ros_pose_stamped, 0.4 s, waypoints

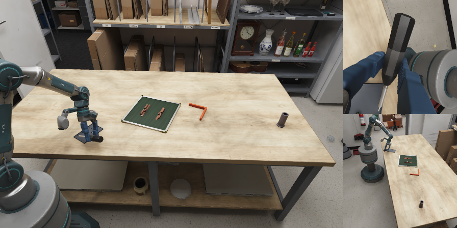R 327 -247 79, -48 -15 -87, -75 58 31, 33. Base. Camera -473 -708 926, 77 2 -63, 3 -100 1
pose: {position: {x: 0.3267, y: -0.2475, z: 0.0790}, orientation: {x: 0.455, y: -0.852, z: -0.046, w: 0.255}}
gripper: {position: 0.0325}
base: {forward: 0.0000, left: 0.0000, turn_left: 0.000}

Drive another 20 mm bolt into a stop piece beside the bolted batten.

pose: {position: {x: 0.3384, y: -0.2576, z: 0.1001}, orientation: {x: 0.462, y: -0.845, z: -0.030, w: 0.269}}
gripper: {position: 0.0006}
